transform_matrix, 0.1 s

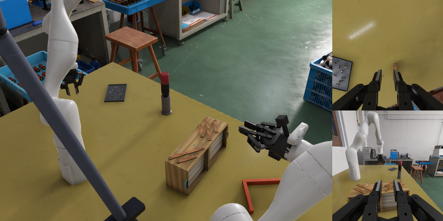R 420 -147 245, 0 100 0, 100 0 0, 26. L 303 678 108, 0 -1 -100, -88 48 0, 26. Camera -348 -544 945, 57 56 -60, 68 -73 -4
right matrix: 0.000 1.000 -0.002 0.420 0.004 0.002 1.000 -0.147 1.000 0.000 -0.004 0.245; gripper: 0.026
left matrix: -0.479 -0.878 -0.003 0.303 -0.878 0.479 -0.006 0.678 0.007 0.000 -1.000 0.108; gripper: 0.026

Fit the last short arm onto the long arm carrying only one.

right matrix: 0.000 1.000 -0.003 0.420 0.004 0.003 1.000 -0.147 1.000 0.000 -0.004 0.245
left matrix: -0.479 -0.878 0.004 0.305 -0.878 0.479 -0.002 0.718 0.000 -0.005 -1.000 0.087
